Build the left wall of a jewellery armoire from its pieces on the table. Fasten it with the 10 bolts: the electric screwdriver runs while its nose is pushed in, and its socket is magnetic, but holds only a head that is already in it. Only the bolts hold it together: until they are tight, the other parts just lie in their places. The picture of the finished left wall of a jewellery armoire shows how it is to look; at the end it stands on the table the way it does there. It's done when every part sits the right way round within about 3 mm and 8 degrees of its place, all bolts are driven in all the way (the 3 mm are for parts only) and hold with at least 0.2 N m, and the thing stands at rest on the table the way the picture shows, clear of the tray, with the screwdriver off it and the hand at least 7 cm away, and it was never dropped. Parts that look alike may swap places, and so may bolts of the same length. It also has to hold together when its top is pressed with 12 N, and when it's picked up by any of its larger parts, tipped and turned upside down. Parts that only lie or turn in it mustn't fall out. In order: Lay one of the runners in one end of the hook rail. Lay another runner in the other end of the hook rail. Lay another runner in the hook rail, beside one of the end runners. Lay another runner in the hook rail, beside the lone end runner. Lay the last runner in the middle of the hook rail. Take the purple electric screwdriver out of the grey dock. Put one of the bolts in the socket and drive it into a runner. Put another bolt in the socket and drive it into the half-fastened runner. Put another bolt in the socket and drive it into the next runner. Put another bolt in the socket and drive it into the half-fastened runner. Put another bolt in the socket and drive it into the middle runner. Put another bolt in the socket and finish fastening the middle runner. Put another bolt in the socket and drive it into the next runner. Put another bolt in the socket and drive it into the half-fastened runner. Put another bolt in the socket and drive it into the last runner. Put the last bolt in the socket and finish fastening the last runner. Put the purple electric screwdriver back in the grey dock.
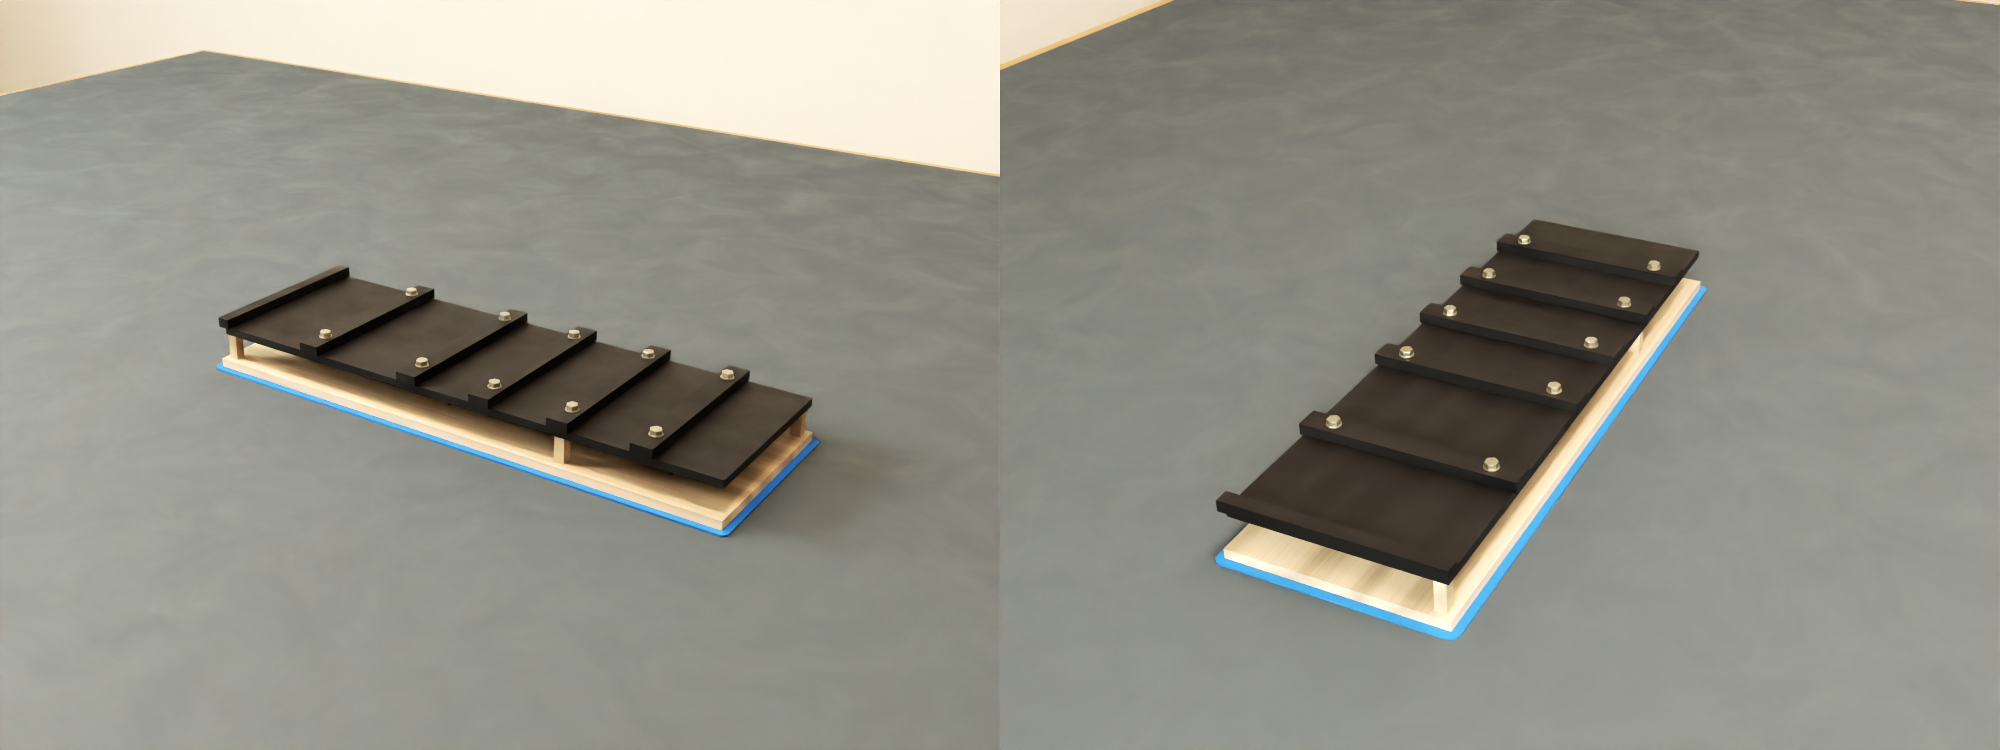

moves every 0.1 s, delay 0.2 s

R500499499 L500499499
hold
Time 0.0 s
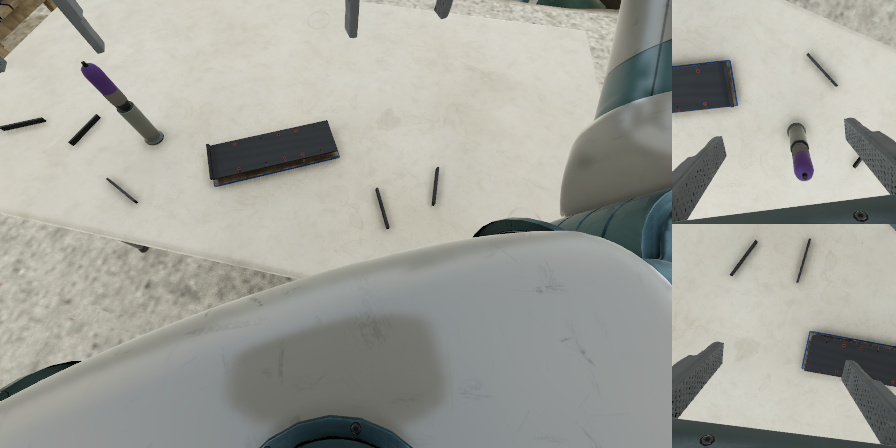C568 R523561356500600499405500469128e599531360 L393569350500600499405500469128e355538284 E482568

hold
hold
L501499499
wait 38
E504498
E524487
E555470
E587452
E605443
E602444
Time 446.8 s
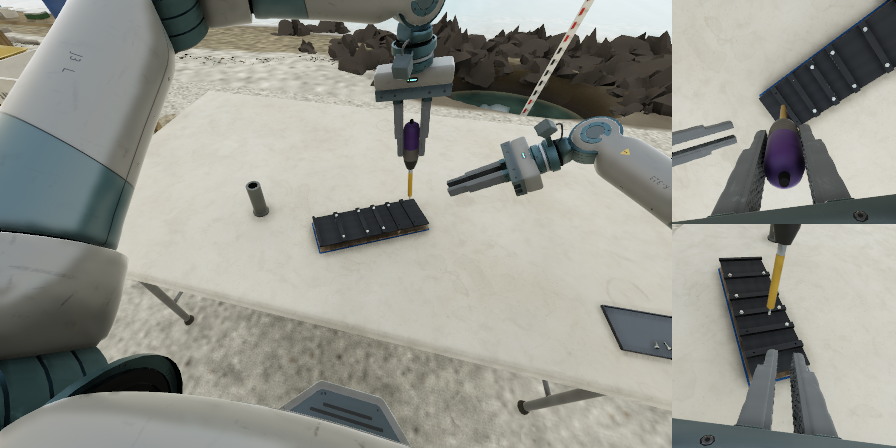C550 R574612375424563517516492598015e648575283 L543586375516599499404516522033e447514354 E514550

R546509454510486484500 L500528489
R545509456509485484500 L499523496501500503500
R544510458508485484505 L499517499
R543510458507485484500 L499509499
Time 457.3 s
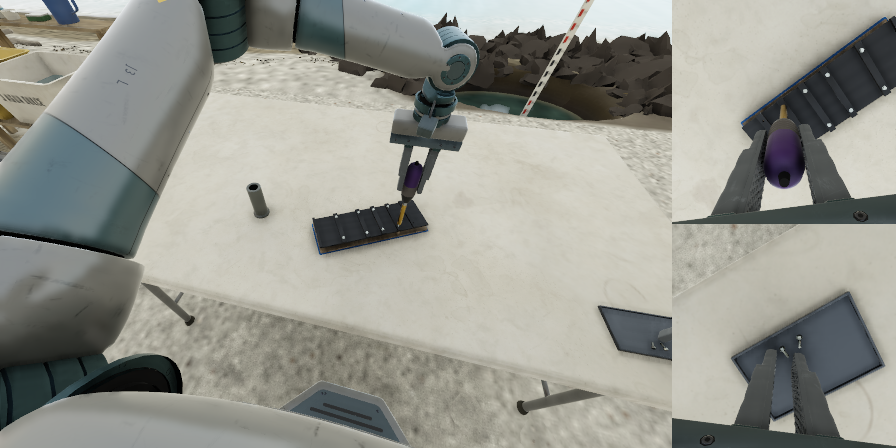C550 R671641294500600499435501576017e666555210 L544604368500600503403500523033e461517354 E514550

R499505499
R499504499501500500500 L499500498
R499502499 L500500499
R499501499 L500500500
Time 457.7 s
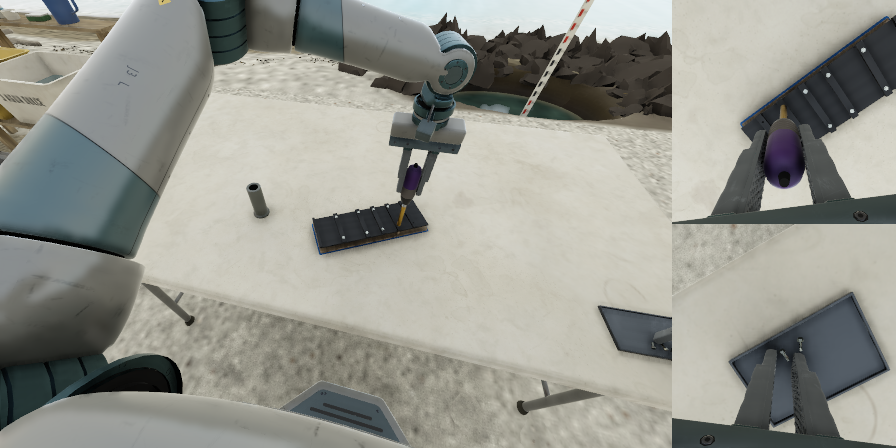C550 R671643293500600499435501576017e667556211 L544605367501600503403500523033e461517354 E514550

R499500500500500500483 L500499501
L498499501
L497499501
L496499500
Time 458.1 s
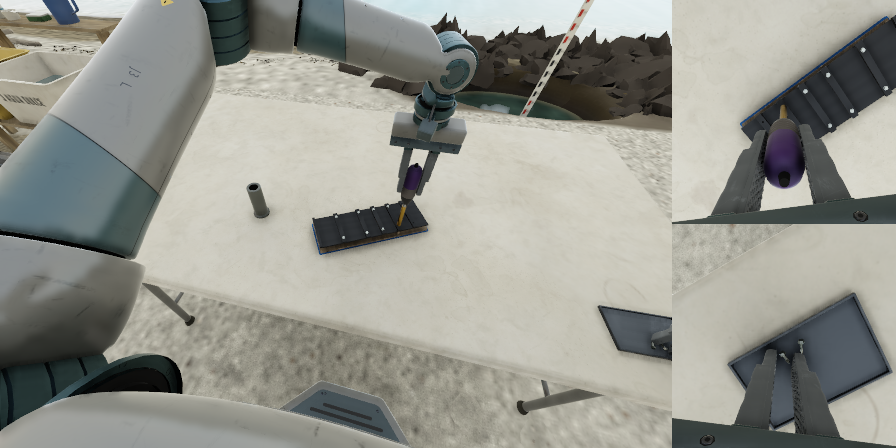C550 R671644293500600500435500576014e666556211 L544605368500600503403499523033e461518354 E514550

R500497500 L496499499
R499494500
R499492500 L497500498
R499494501 L498500497
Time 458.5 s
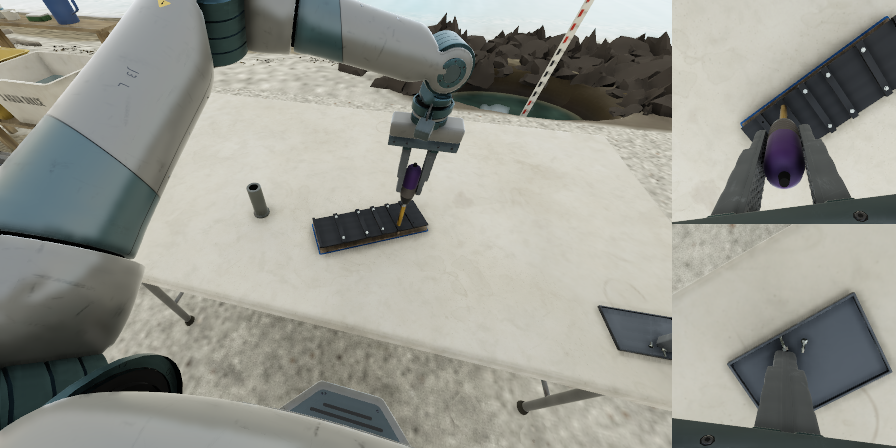C550 R671644294500600500435500576000e667556211 L543605368501600502403501523033e460518354 E514550

R499498502
R499503502 L499501499
R499504501
R500503500 L499502500
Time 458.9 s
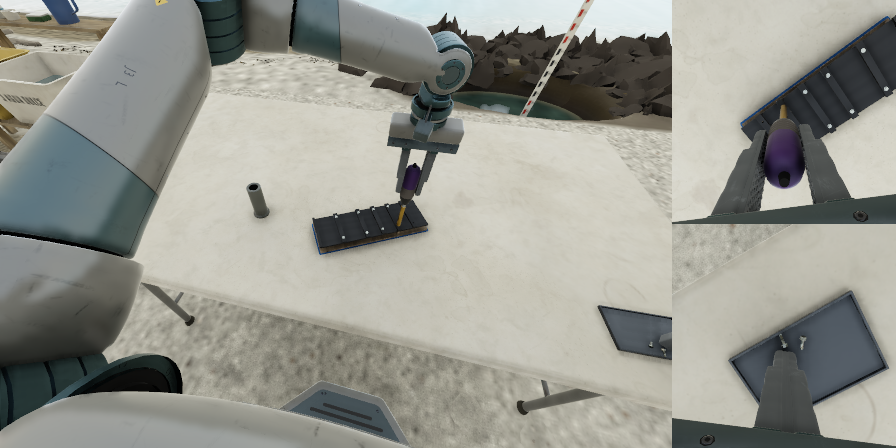C550 R671643294500600500435500576000e667556211 L543605367501600503403501523033e460518354 E514550

R500500499500500500514
R499499499500500500511
hold
hold
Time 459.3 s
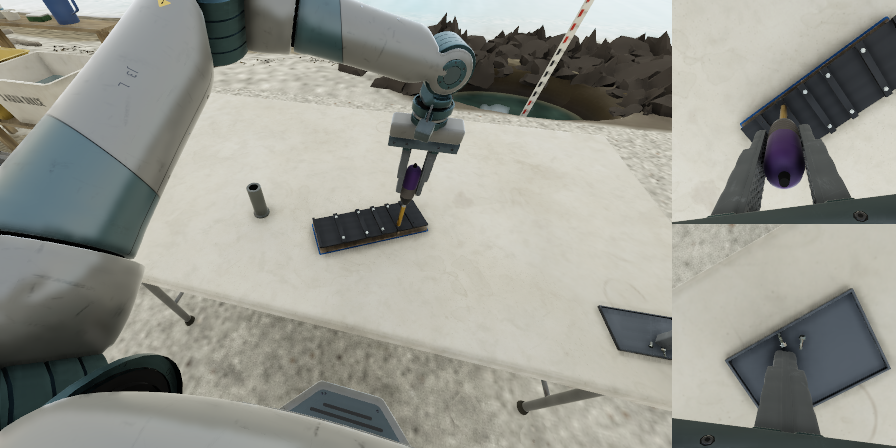C550 R671644295500600500435500576000e667557212 L543605368501600503403500523033e460518354 E514550

hold
hold
R500498500
R501498502
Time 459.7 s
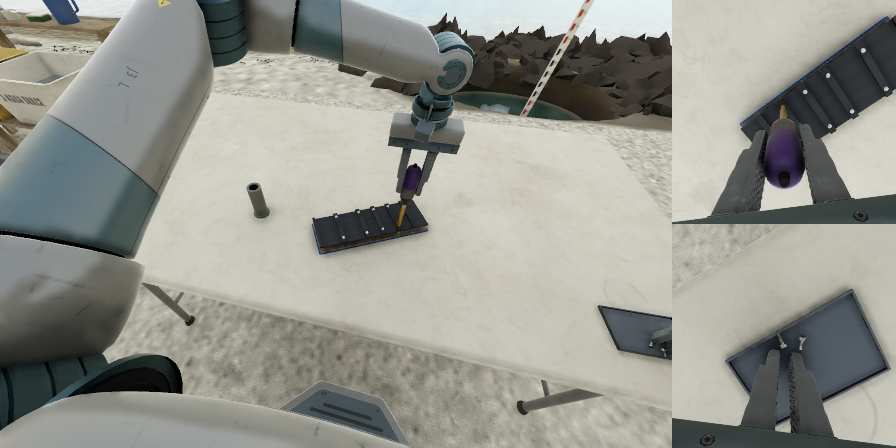C550 R671644294500600500435500576011e667557212 L543605368501600503403500523033e460518355 E514550

R502497502
hold
R500498500
hold
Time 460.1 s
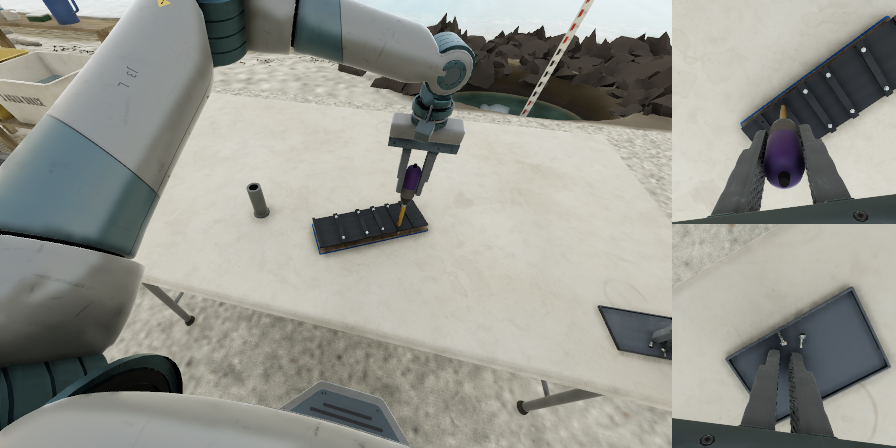C550 R672644295500600500435500576011e667557212 L543605368501600503403500523033e460518355 E514550

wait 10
R499499500
R499500501
hold
hold
R499499500500500500489
hold
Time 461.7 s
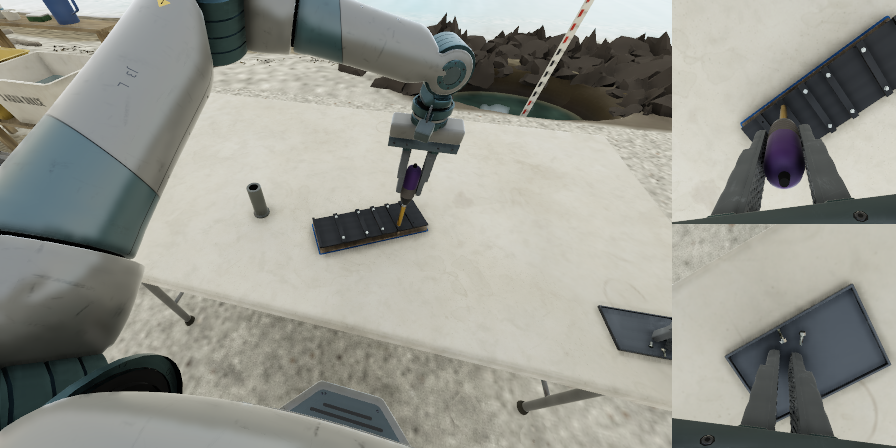C550 R672644296500600500435500576011e667557213 L543605368501600503403500523033e460518354 E514550

hold
hold
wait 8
R499499499500500500514
R499499499500500500510
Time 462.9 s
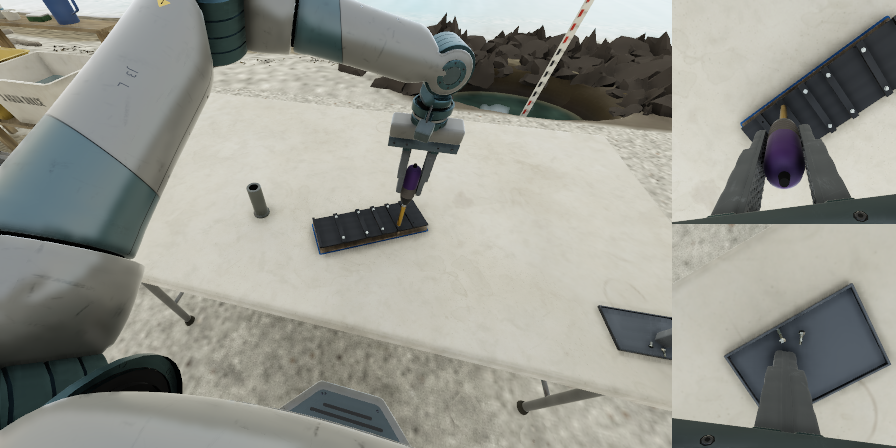C550 R672644296500600500435500576000e667557213 L543605368501600503403500523033e460518354 E514550

hold
hold
R499498499
R499495500
R500491500
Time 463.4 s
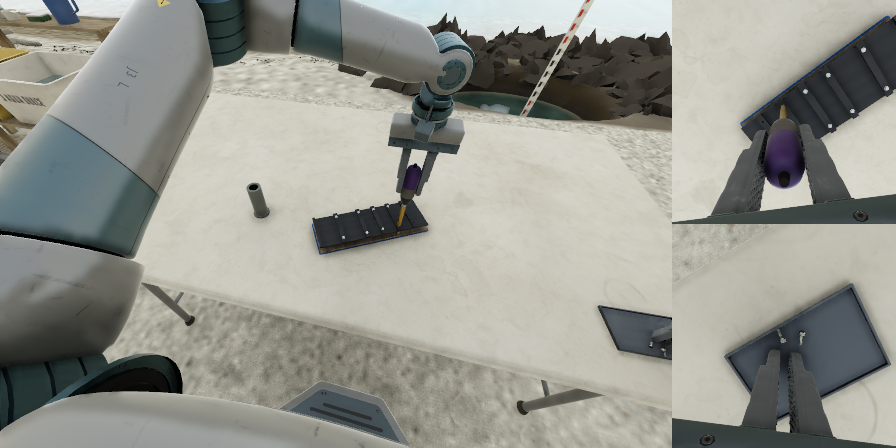C550 R672644296499600500435500576010e667557213 L543605368501600503403500523033e460518354 E514550

R500487500
R500486499
R499487499
R499490499500500499532
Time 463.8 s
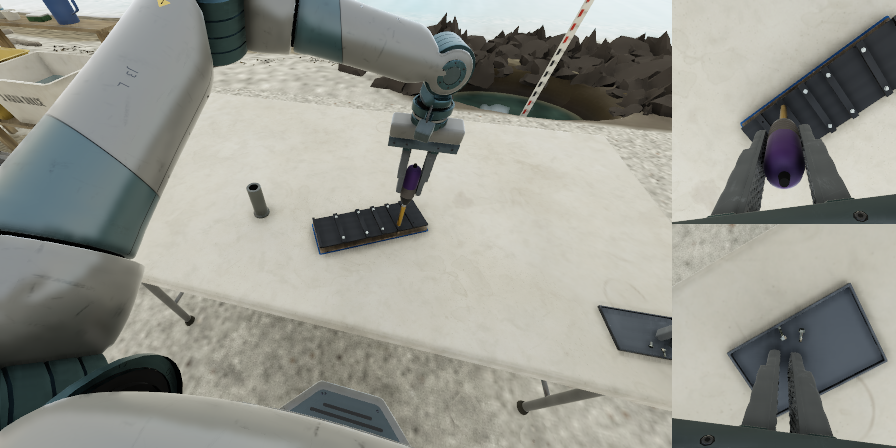C550 R672642296499600500435500576010e667557213 L543605368501600503403500523033e460518354 E514550

hold
hold
hold
hold
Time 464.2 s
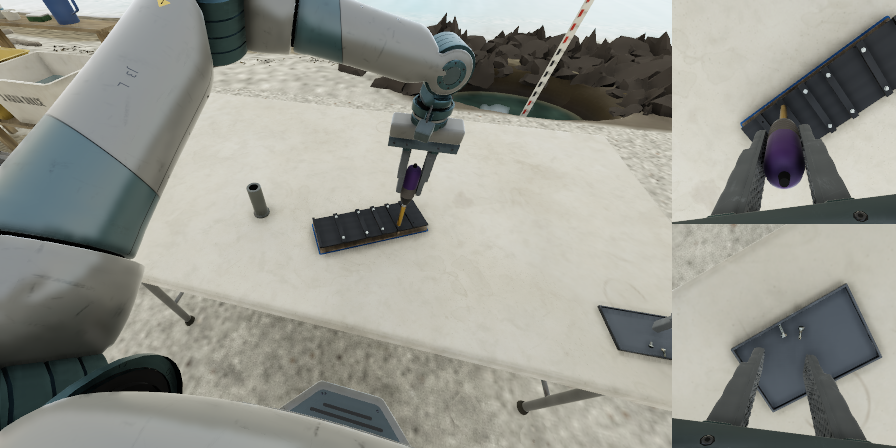C550 R672639295500600500435500576042e667556212 L543605368501600503403500523033e460518354 E514550

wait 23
R499495500
R499488500500501500500
R497481500500506500518
R494475501500515500500
R492476503500525500534
R492481504500533500500
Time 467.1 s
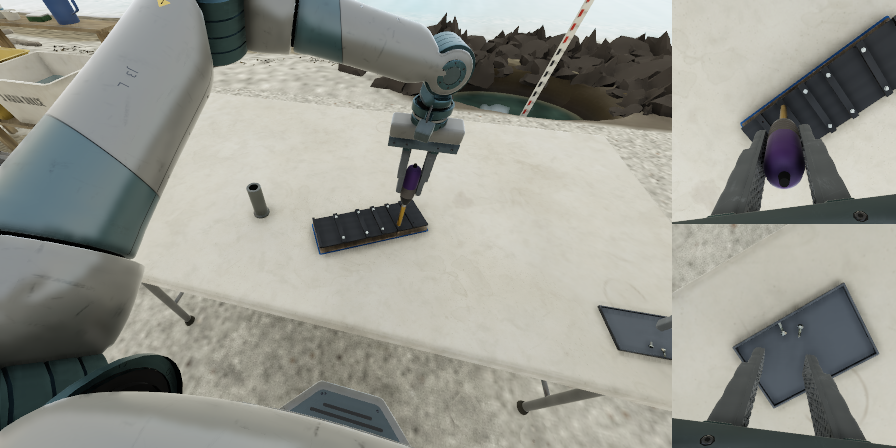C550 R672637296500600499435501576042e667555212 L543605368501600503403500523033e460518354 E514550

R492487505500537500523
R492489506500539500500
R491490506500537500515
R491490505501534500500
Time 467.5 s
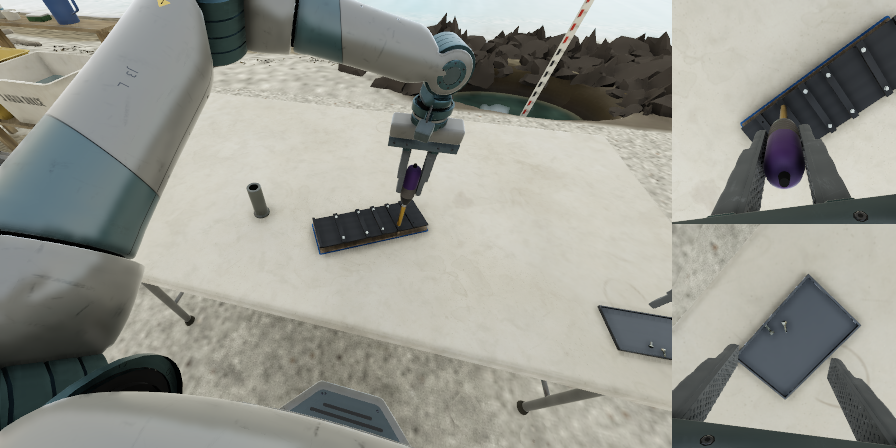C550 R670629297500600500467501594107e667555212 L543605368501600503403500523033e460518355 E514550

R492492504501528500506
R494494502500520500500
R495496501500512500500
hold
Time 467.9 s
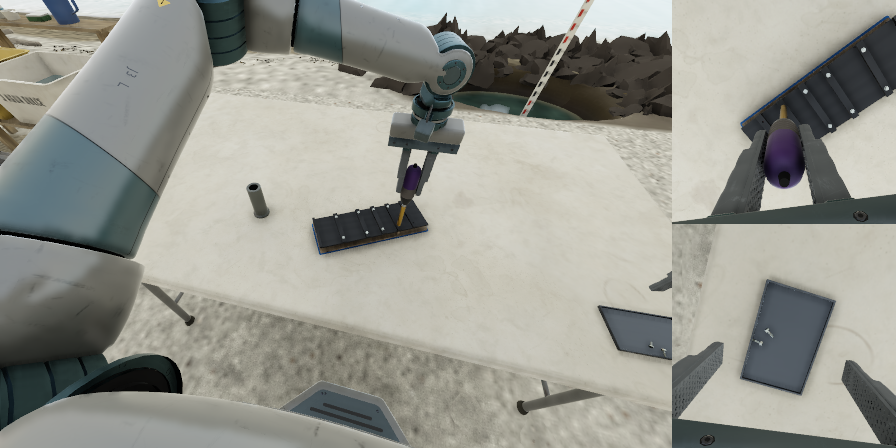C550 R667626299500600500508500600128e667555214 L543605368501600503403500523033e460518354 E514550

R498498500500502500500
hold
hold
hold
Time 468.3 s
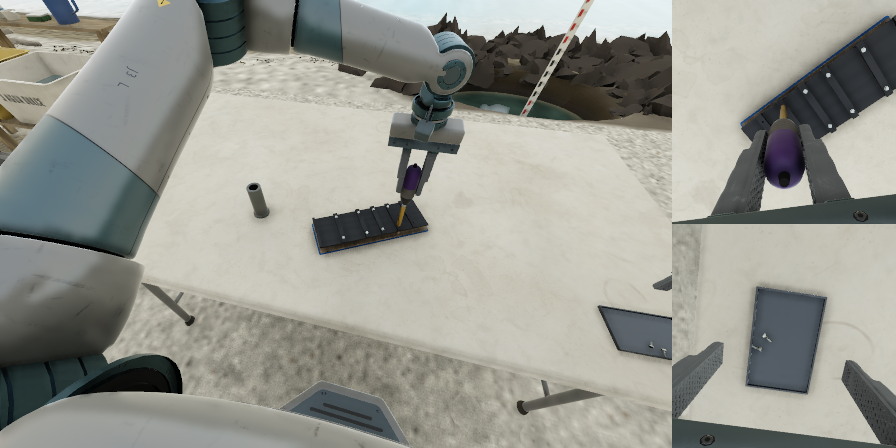C550 R666626299500600500519500598128e667556214 L543605368501600503403500523033e460518354 E514550

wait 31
R499499499500502500500
R499499499500508500500
R499500499500516500492
R499501498500527500500
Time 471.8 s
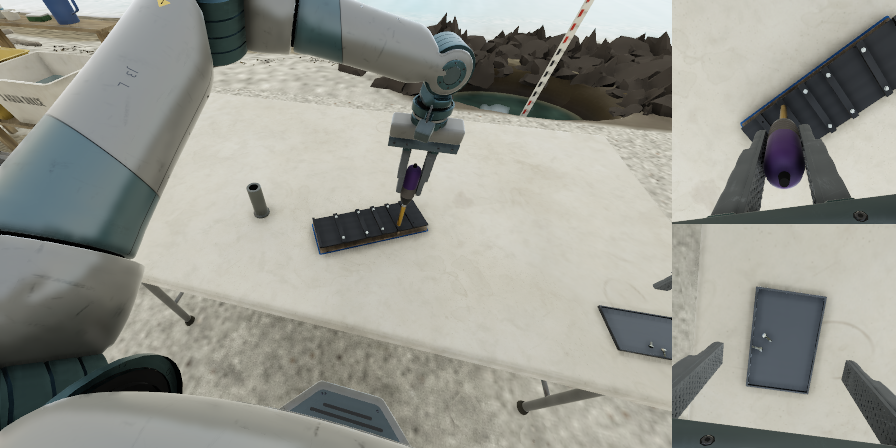C550 R667626299500600499520501598128e667556214 L543605368501600503403500523033e460518354 E514550

R499502498500536500488
R499502498500541500500
R498502498501543500494
R498503498500544500500
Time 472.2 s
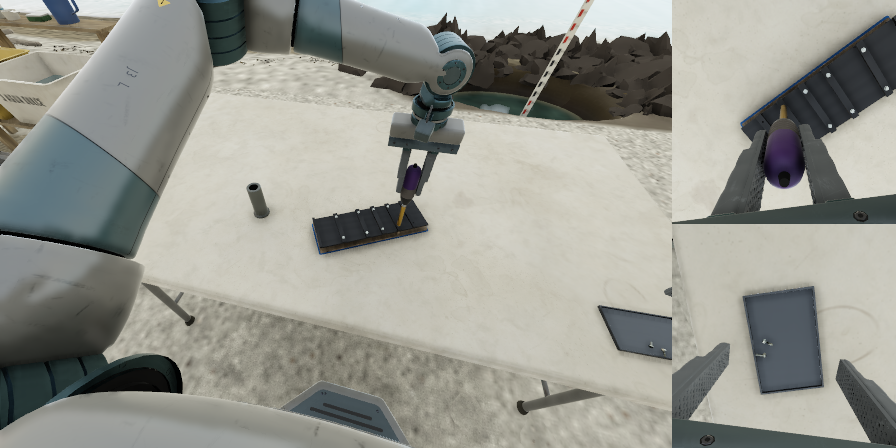C550 R667626299500600499546501589115e667556214 L543605368501600503403500523033e460518354 E514550

R498503498500544500494
R498503498500544500500
R498503497500544499495
R498503497500544499500
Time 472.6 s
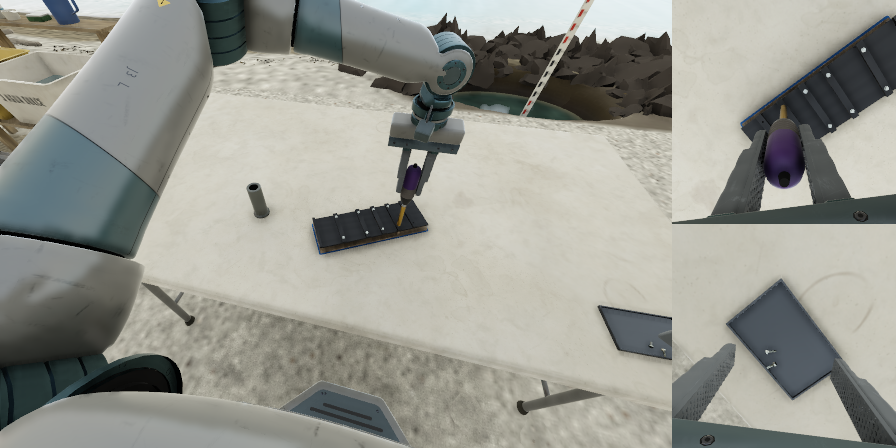C550 R666628298499600499588501548103e667556214 L543605368501600503403500523033e460518354 E514550

R498503497500544500494
R498503498500544500500
R498503498500545500494
R498502498500544499500
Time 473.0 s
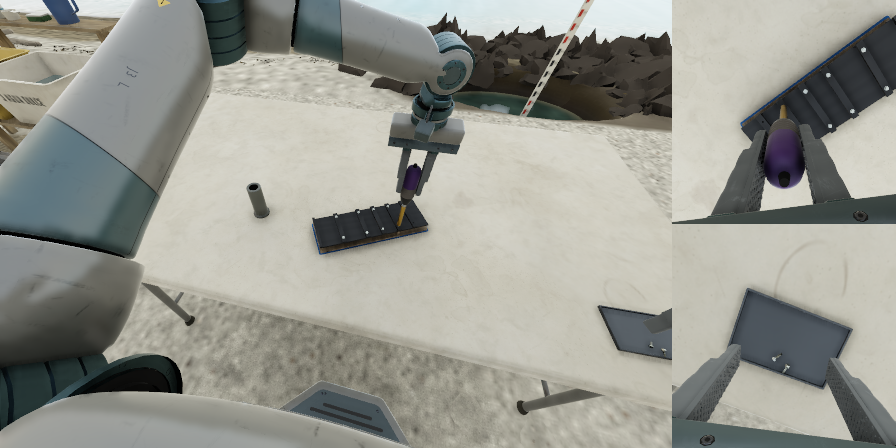C550 R666629298500600499600500497092e667556213 L543605368501600503403500523033e460518354 E514550

R498502497500544500495
R498502497500544500500
R497502497500544500494
R497502498500544499500
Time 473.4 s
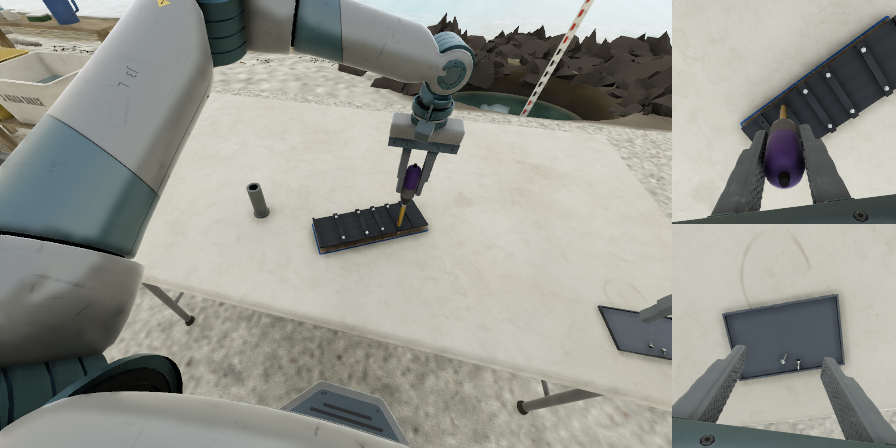C550 R666631297500600499588500452081e667556213 L543605368501600503403500523033e460518354 E514550

R497502498500544499494
R498503498500544500500
R498503498500544500495
R498503498500544500500
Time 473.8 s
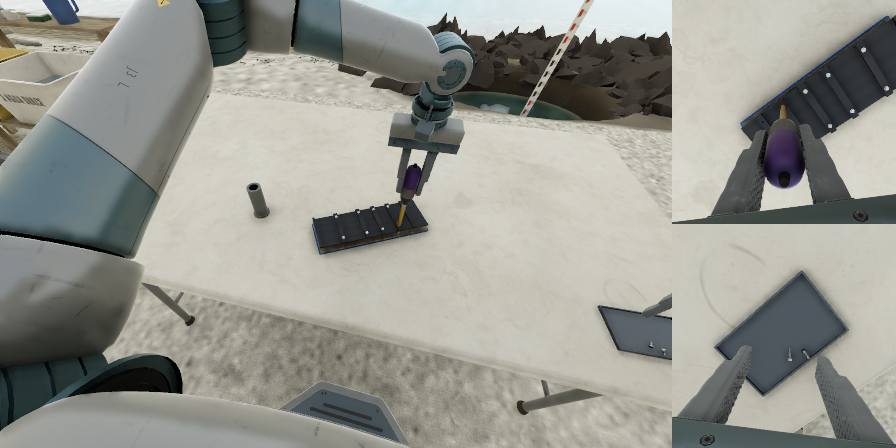C550 R665632296500600499545499411070e667556212 L543605368501600503403500523033e460518354 E514550

R498503498500545500494
R498503498500545500500
R498503497500544500495
R498502498500544500500
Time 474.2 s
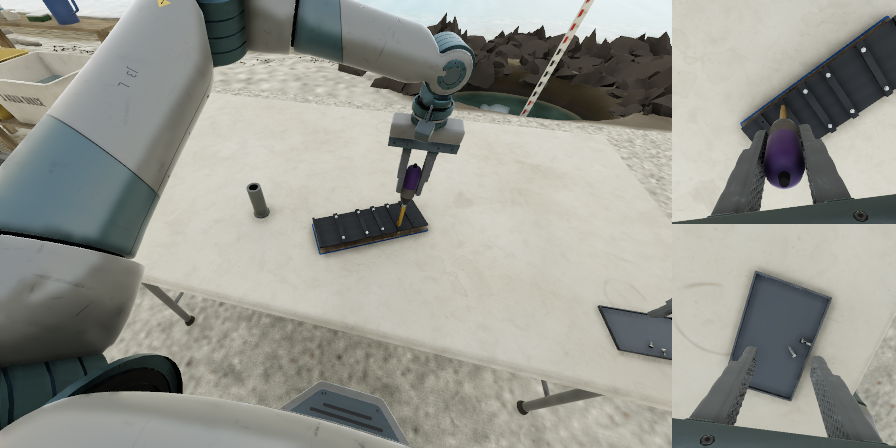C550 R665634296499600499492499400059e667556212 L543605368501600503403500523033e460518354 E514550

R498502498500544499494
R497502499500544499500
R497503499500543500496
R498504498500540500500
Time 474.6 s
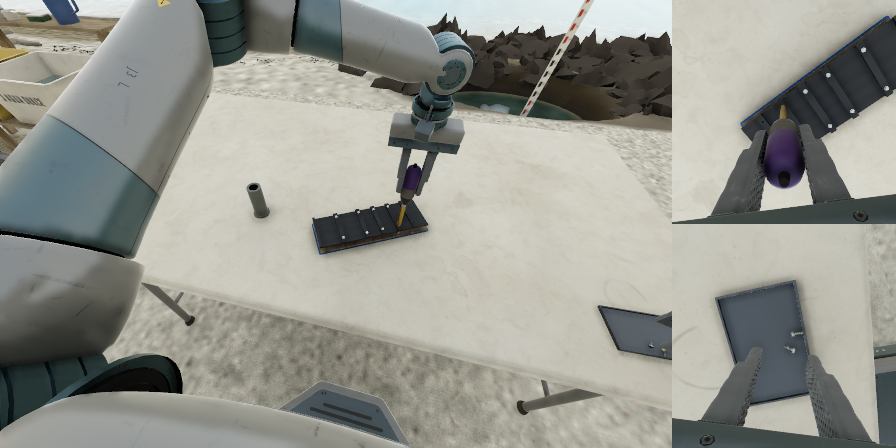C550 R664635295500600499442499418048e667556211 L543605368501600503403500523033e460518355 E514550

R499505498500535500500
R499507498500524500500
R498508498500514500500
hold
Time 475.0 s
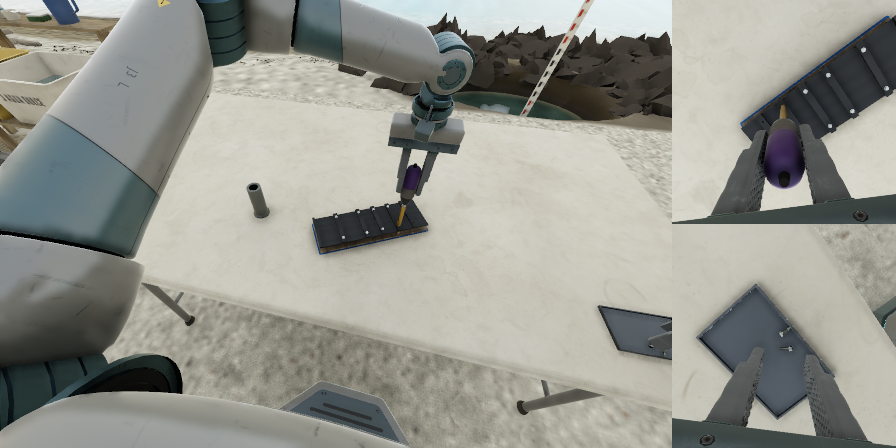C550 R664636295500600499414499449044e667556211 L543605368501600503403500523033e460518354 E514550

R499502499500502500503
hold
hold
R499499499500500500496
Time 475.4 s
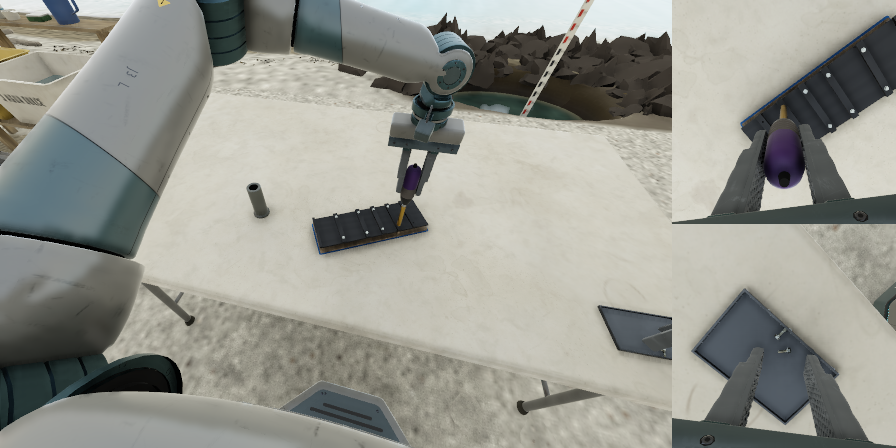C550 R664639295499600499408499460045e667556211 L543605368501600503403500523033e460518354 E514550

hold
hold
hold
hold
